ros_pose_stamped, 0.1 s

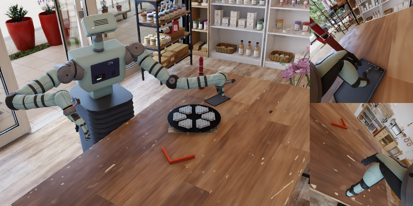R 454 -319 149, 1 0 -100, 98 17 1, 81, tips 13 -11 103, 18 87 105, 3 89 105. L 452 642 24, 12 23 -97, 93 -36 3, 13, tips 14 -21 91, 15 -58 91, 5 -37 62. Base. Camera 1752 -718 1007, -74 47 -48, 57 82 -7
right_pose: {position: {x: 0.4540, y: -0.3191, z: 0.1486}, orientation: {x: 0.643, y: 0.766, z: 0.003, w: 0.002}}
right_gripper: {position: 0.0806}
right_thumb: {thumb_x: 0.0130, thumb_y: -0.0105, thumb_z: 0.1030}
right_index: {index_x: 0.0176, index_y: 0.0874, index_z: 0.1048}
right_middle: {middle_x: 0.0031, middle_y: 0.0891, middle_z: 0.1053}
left_pose: {position: {x: 0.4523, y: 0.6416, z: 0.0236}, orientation: {x: -0.816, y: -0.563, z: -0.117, w: 0.060}}
left_gripper: {position: 0.0134}
left_thumb: {thumb_x: 0.0140, thumb_y: -0.0213, thumb_z: 0.0907}
left_index: {index_x: 0.0145, index_y: -0.0578, index_z: 0.0914}
left_middle: {middle_x: 0.0052, middle_y: -0.0367, middle_z: 0.0622}
base: {forward: 0.0000, left: 0.0000, turn_left: 0.000}

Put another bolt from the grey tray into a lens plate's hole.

right_pose: {position: {x: 0.4539, y: -0.3193, z: 0.1486}, orientation: {x: 0.643, y: 0.766, z: 0.003, w: 0.002}}
right_thumb: {thumb_x: 0.0132, thumb_y: -0.0106, thumb_z: 0.1030}
right_index: {index_x: 0.0176, index_y: 0.0888, index_z: 0.1040}
right_middle: {middle_x: 0.0031, middle_y: 0.0893, middle_z: 0.1052}
left_pose: {position: {x: 0.4522, y: 0.6416, z: 0.0233}, orientation: {x: -0.817, y: -0.561, z: -0.116, w: 0.059}}
left_gripper: {position: 0.0109}
left_thumb: {thumb_x: 0.0149, thumb_y: -0.0243, thumb_z: 0.0907}
left_index: {index_x: 0.0145, index_y: -0.0549, index_z: 0.0914}
left_middle: {middle_x: 0.0046, middle_y: -0.0368, middle_z: 0.0624}
base: {forward: 0.0000, left: 0.0001, turn_left: 0.000}
